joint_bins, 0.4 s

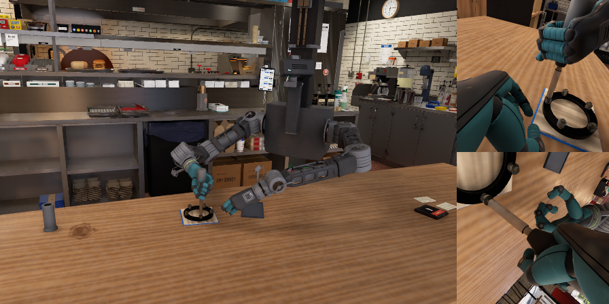R joints 60 25 -36 63 93 -65 -151, 754 -127 141, 84 45 -29, -53 75 -40, 0, tips 37 65 102, 20 36 71, 5 37 69, -9 33 65. L joints 85 24 -100 77 97 -22 48, 639 -76 59, -18 -69 -71, -97 25 0, 5, tips 18 -32 106, 18 -62 107, 7 -43 74, -10 -40 66. Torso joints 185. Base. Camera 1716 474 623, -86 -44 -27, -46 88 3

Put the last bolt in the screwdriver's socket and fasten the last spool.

127 128 128 128 128 128 127 0 128 128 128 128 128 128 128 128 128 128 128 128 128 128 128 128 128 128 128 15 128 128 128 128 128 128 128 128 128 128 128 128 128 128 128 128
